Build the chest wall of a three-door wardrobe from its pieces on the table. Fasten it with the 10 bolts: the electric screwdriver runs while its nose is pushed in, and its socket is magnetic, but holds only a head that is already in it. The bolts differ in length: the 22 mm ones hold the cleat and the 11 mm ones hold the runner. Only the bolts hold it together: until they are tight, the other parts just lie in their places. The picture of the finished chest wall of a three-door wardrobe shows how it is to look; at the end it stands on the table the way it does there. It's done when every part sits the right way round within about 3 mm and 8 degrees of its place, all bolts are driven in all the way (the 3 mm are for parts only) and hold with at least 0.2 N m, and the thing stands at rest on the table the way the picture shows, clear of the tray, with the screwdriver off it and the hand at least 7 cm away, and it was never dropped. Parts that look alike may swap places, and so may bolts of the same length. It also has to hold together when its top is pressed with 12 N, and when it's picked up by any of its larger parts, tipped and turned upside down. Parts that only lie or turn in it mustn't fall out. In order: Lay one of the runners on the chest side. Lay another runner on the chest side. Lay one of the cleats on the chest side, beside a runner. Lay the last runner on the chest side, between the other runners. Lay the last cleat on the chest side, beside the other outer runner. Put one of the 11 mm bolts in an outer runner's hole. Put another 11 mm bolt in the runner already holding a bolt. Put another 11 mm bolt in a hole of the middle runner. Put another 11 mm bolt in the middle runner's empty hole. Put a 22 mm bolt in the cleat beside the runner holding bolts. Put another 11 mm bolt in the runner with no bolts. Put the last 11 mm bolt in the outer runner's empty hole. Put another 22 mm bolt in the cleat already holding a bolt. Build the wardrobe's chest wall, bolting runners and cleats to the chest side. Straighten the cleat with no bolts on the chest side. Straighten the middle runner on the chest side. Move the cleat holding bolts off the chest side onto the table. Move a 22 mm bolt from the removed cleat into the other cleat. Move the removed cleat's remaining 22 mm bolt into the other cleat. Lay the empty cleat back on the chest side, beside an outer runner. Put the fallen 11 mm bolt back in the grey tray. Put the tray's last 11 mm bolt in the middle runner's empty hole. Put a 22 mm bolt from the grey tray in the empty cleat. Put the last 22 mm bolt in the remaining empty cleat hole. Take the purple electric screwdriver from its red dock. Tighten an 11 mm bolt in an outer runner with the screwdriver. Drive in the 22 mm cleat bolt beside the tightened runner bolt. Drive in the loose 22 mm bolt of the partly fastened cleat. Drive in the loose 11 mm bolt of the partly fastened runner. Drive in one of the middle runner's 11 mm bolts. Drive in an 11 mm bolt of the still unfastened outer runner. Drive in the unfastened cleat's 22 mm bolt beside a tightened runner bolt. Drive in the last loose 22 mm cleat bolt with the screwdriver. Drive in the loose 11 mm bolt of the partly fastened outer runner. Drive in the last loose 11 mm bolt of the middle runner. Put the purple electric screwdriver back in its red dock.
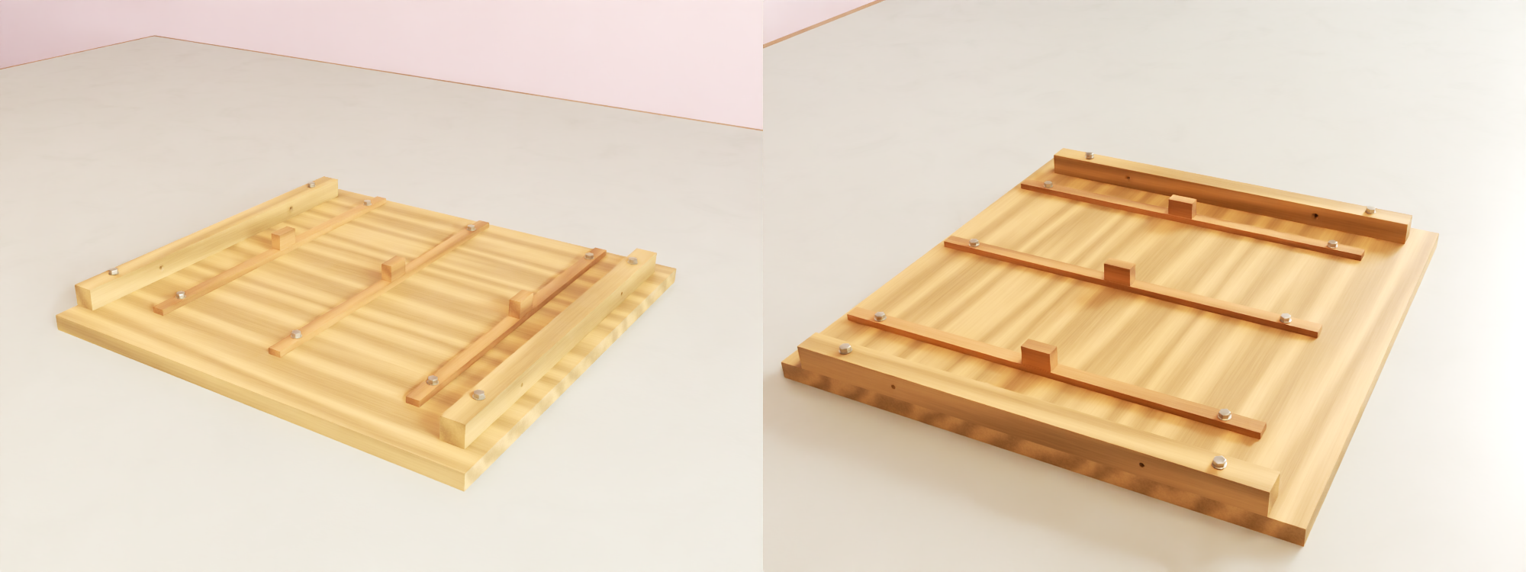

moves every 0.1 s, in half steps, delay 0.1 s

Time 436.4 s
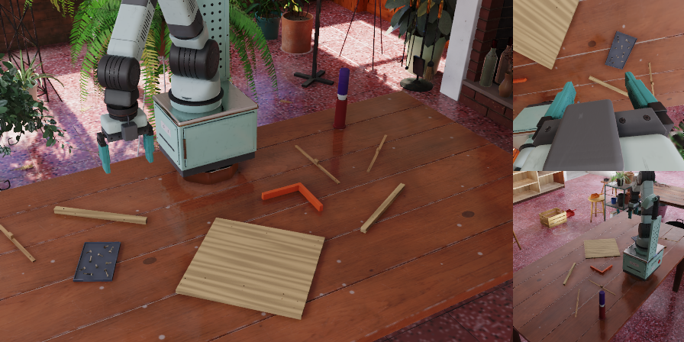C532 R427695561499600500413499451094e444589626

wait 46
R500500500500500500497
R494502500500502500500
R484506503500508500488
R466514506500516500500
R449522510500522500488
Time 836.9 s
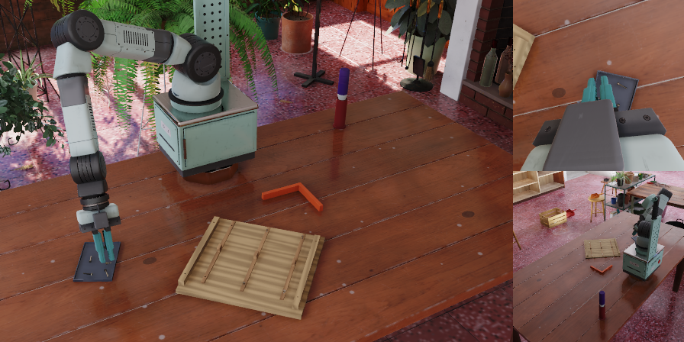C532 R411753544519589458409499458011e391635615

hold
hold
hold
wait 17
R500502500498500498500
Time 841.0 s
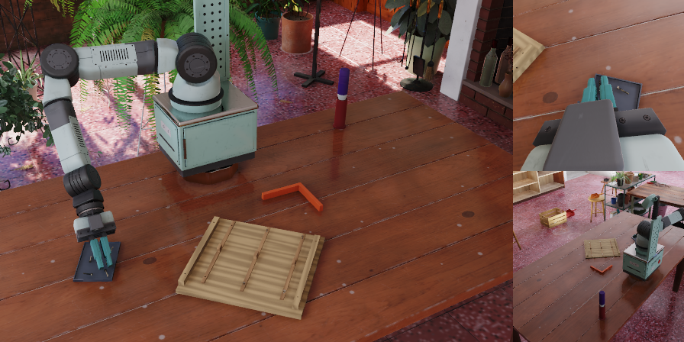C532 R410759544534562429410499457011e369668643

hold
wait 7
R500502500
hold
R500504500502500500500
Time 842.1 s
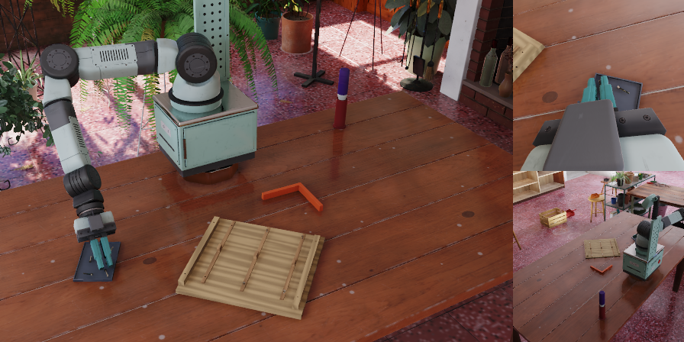C532 R410760545534562429410499457011e369668643

hold
R500504500
hold
R500504500
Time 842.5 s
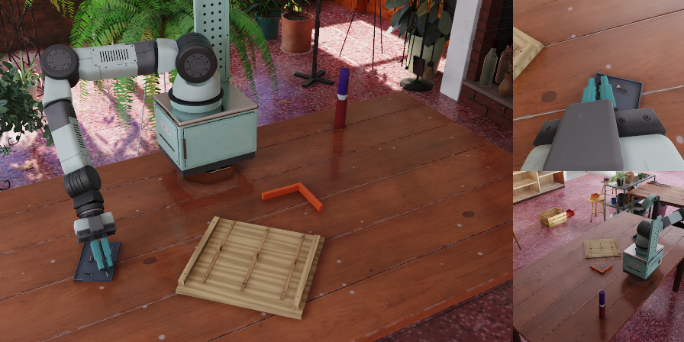C532 R410760545534562429410500457011e369668642

hold
R500502500
R500502500
R500504500
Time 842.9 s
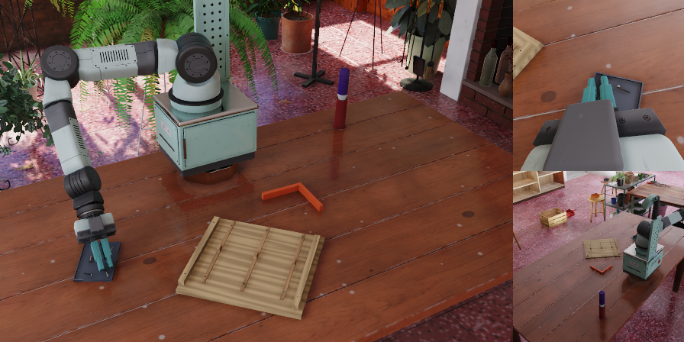C532 R410761545534562429410500457011e369669642

R500504500
hold
R500502500
hold
hold
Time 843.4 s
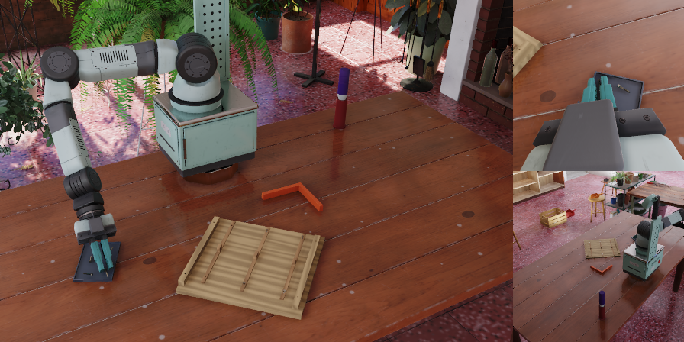C532 R410761545534562429410500457011e369670642

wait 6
R500502500
hold
R500504500
hold
hold
hold
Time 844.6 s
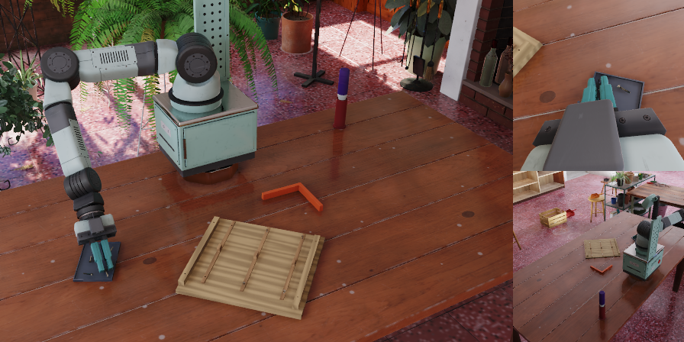C532 R410762544534562429410500457011e369670643

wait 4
R500504502500500500489
hold
hold
hold
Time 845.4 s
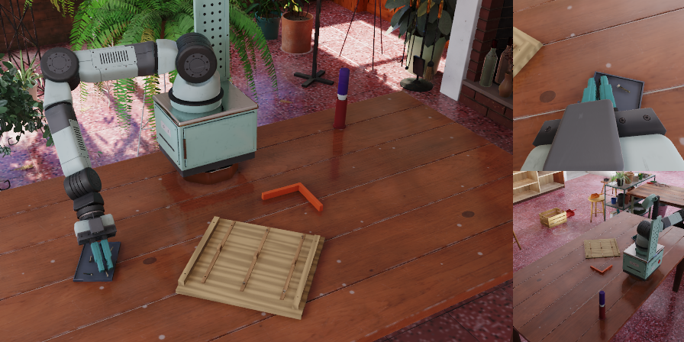C532 R410761545534561429410500457007e369671643

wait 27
R500500500
R500488500
R510474501504498502500
R532460504510494505500
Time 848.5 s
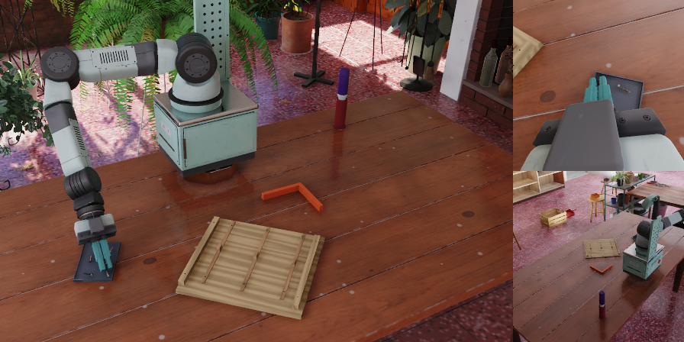C532 R410761545534562429410500457006e369669643

R561458508517490509500
R585468512523484512500
R601478517527482514500
R610486522529480518500
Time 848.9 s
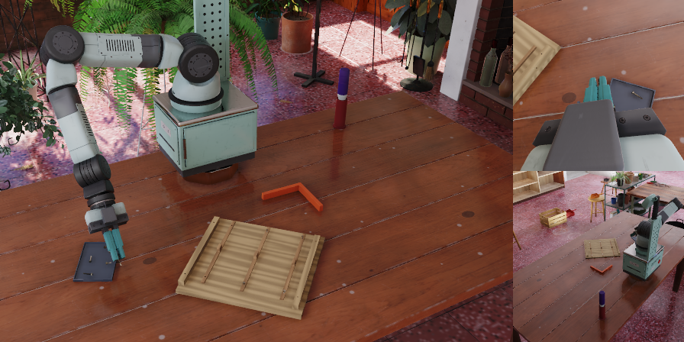C532 R421753546535571438413499451006e378648628

R606488525529482520500
R612484522529480520500
R610482520527480520500
R612482520526480522500
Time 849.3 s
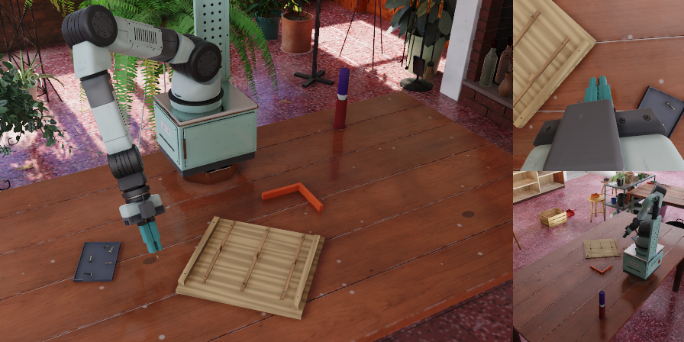C532 R443750551531586459421500439006e405627606

R606486521524482522500
R610486520526480522500
R606488519524480524500
R610490518522480525500
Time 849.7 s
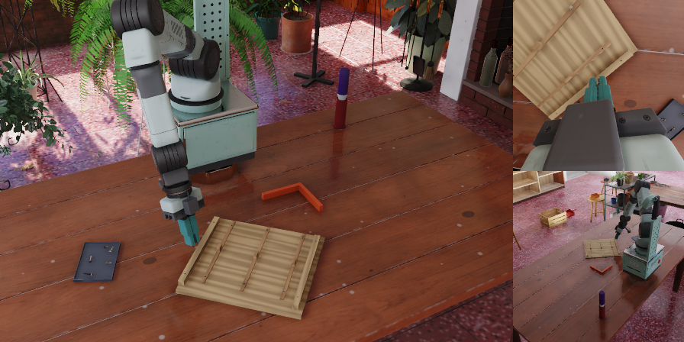C532 R466747555521595479430500429006e436616597

R610496518522482525500
R608500519522482527500
R606504521520480527500
R602502521518482527500
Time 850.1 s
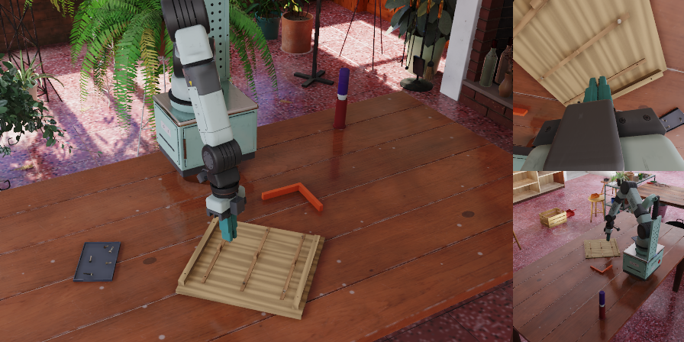C532 R489745558505600497440500420006e464616594

R602502521516482527500e594536499
R608500523516480527500
R608502523516480527500
R606504521514482529500
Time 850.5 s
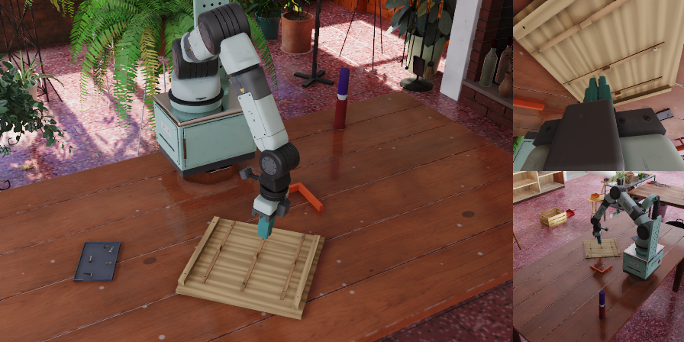C532 R511746563485598508452500412006e485623594

R606506519512482529500
R608510519512482529500
R599514517510482527500
R590520520508484526500
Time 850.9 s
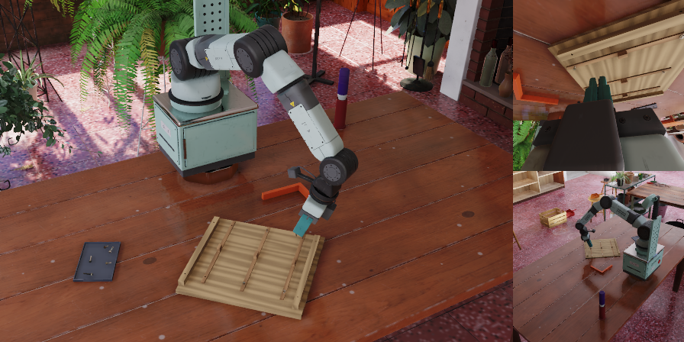C532 R533746567463592514464499407006e506639597

R567522517506488522500
R539524509505492514500
R516520503
R504512500
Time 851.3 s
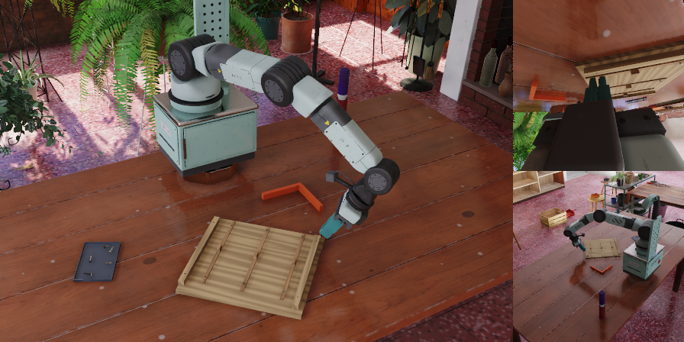C532 R547750570448584514472499404006e521659602

hold
hold
hold
R500500500
hold
